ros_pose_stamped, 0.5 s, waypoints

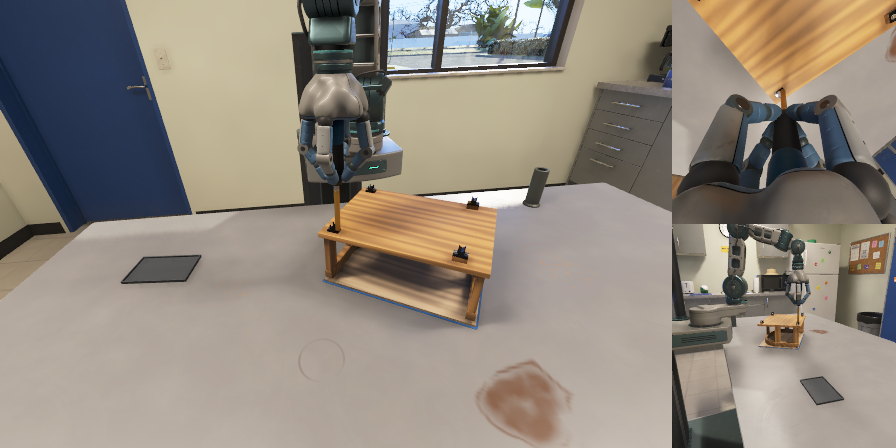R 519 -63 256, 3 -2 -100, 91 -42 3, 16, tips 0 -18 154, 17 0 155, 0 18 155, -17 0 155. Base. Camera 1024 -125 448, -86 10 -51, 14 99 -4
pose: {position: {x: 0.5189, y: -0.0634, z: 0.2556}, orientation: {x: 0.843, y: 0.537, z: 0.007, w: 0.015}}
gripper: {position: 0.0164}
thumb: {thumb_x: 0.0000, thumb_y: -0.0177, thumb_z: 0.1544}
index: {index_x: 0.0173, index_y: 0.0000, index_z: 0.1547}
middle: {middle_x: 0.0000, middle_y: 0.0177, middle_z: 0.1548}
ring: {ring_x: -0.0173, ring_y: 0.0000, ring_z: 0.1549}
base: {forward: 0.0000, left: 0.0000, turn_left: 0.000}

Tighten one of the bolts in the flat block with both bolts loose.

pose: {position: {x: 0.5198, y: -0.0623, z: 0.2736}, orientation: {x: 0.843, y: 0.537, z: 0.007, w: 0.014}}
gripper: {position: 0.0018}
thumb: {thumb_x: 0.0010, thumb_y: 0.0016, thumb_z: 0.1424}
index: {index_x: -0.0138, index_y: -0.0020, index_z: 0.1327}
middle: {middle_x: 0.0040, middle_y: -0.0144, middle_z: 0.1318}
ring: {ring_x: 0.0119, ring_y: -0.0020, ring_z: 0.1348}
base: {forward: 0.0004, left: -0.0001, turn_left: 0.000}
